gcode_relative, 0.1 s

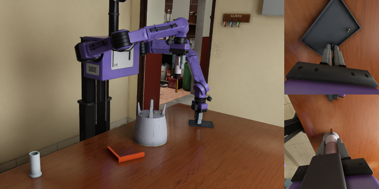R 499 36 377, 0 0 -100, 100 2 0, 35. L 560 214 28, 0 0 -100, 91 -41 0, 11. Base. Camera 1288 -1297 619, -59 77 -26, 79 62 4

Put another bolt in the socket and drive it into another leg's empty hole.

T1 G91 G1 X0.0 Y0.0 Z0.0 A0.0 B0.0 C0.0 S24.9
T2 G91 G1 X0.7 Y1.4 Z-0.2
